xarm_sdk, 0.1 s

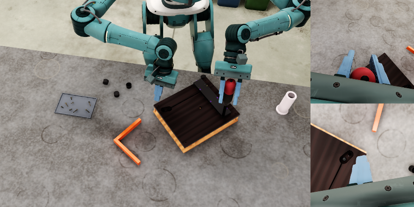R 506 -164 858, 26 -16 -95, -40 -92 4, 0. L 627 50 988, 73 -18 -66, -32 -94 -9, 34. Base. Camera 1154 -239 1830, -54 6 -84, 10 100 0
right.set_servo_cartesian([506.2, -163.8, 857.7, 177.3, -17.4, -22.6])
right.set_gripper_position(0)
left.set_servo_cartesian([626.6, 49.8, 987.9, -172.1, -48.3, -24.4])
left.set_gripper_position(263)
base.move(0.0, 0.0, 0.0)

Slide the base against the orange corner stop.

right.set_servo_cartesian([517.5, -147.8, 862.9, 178.5, -17.4, -39.1])
right.set_gripper_position(4)
left.set_servo_cartesian([624.3, 48.1, 986.9, -171.7, -49.3, -24.9])
left.set_gripper_position(74)
